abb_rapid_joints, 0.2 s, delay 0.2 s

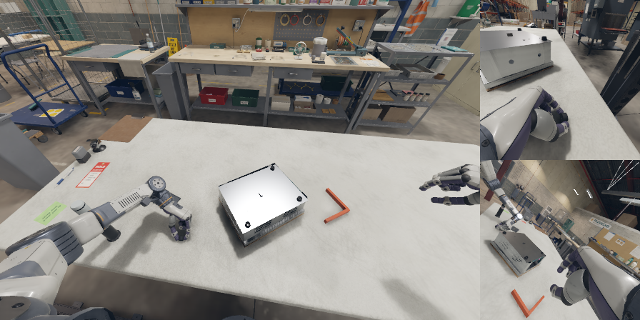R joints 2 68 14 84 129 -78 -71, 479 -453 1077, 25 44 -86, 43 75 50, 15, tips 15 26 124, 15 68 125, 7 43 74, -10 40 66, -21 39 60. L joints 31 46 -52 66 108 -89 -64, 378 282 773, -63 -11 -77, -17 98 0, 7, tips 16 -32 124, 15 -63 125, 7 -44 66, -10 -42 59, -21 -41 54. Torso joints 751. Base. Camera 131 12 1466, 71 11 -69, 15 -99 0
T_ROB_R: MoveAbsJ [2.2,68.2,14.1,83.7,129.0,-78.4,-70.6], vmax, fine, tool0;
T_ROB_R: g_MoveTo 14.9;
T_ROB_R: Set_thumb [15.1,25.7,123.9];
T_ROB_R: Set_index [15.2,67.9,125.3];
T_ROB_R: Set_middle [6.5,43.5,74.1];
T_ROB_R: Set_ring [-10.1,40.0,65.8];
T_ROB_R: Set_little [-21.4,39.4,59.9];
T_ROB_L: MoveAbsJ [31.2,46.2,-51.9,66.5,108.1,-88.7,-64.0], vmax, fine, tool0;
T_ROB_L: g_MoveTo 6.9;
T_ROB_L: Set_thumb [16.3,-31.5,124.1];
T_ROB_L: Set_index [15.3,-62.8,124.8];
T_ROB_L: Set_middle [6.8,-43.9,66.3];
T_ROB_L: Set_ring [-10.2,-41.7,58.9];
T_ROB_L: Set_little [-21.4,-40.9,53.7];
Set_torso [751.0];
Set_base [0.0,0.0,0.0];

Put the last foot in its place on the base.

T_ROB_R: g_MoveTo 15.3;
T_ROB_R: Set_thumb [15.2,25.8,123.9];
T_ROB_R: Set_index [15.1,67.8,125.3];
T_ROB_R: Set_middle [6.5,43.5,73.9];
T_ROB_R: Set_ring [-10.0,40.1,65.2];
T_ROB_L: MoveAbsJ [31.0,46.5,-51.8,67.2,108.1,-88.6,-63.7], vmax, fine, tool0;
T_ROB_L: g_MoveTo 0.0;
T_ROB_L: Set_thumb [15.3,-36.4,123.0];
T_ROB_L: Set_index [15.8,-58.8,123.7];
T_ROB_L: Set_middle [6.7,-43.9,66.1];
T_ROB_L: Set_ring [-10.5,-42.0,58.6];
T_ROB_L: Set_little [-20.9,-40.8,53.6];
